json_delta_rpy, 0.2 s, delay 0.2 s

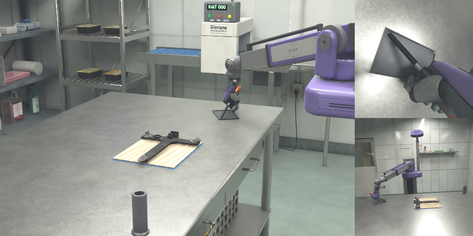R 531 -426 22, -54 -26 -80, 83 -5 -55, 0, tips 36 65 101, 19 31 73, 6 28 74, -8 26 70, -20 27 70. Base. Camera -70 1789 652, 37 -89 -28, -92 -38 -1

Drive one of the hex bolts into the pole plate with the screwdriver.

{"arm": {"position": {"x": -3.9, "y": 2.9, "z": 2.8}, "rotation": {"roll": 0.8, "pitch": 4.1, "yaw": -2.6}, "middle": {"middle_x": -0.2, "middle_y": 1.2, "middle_z": 0.7}}}
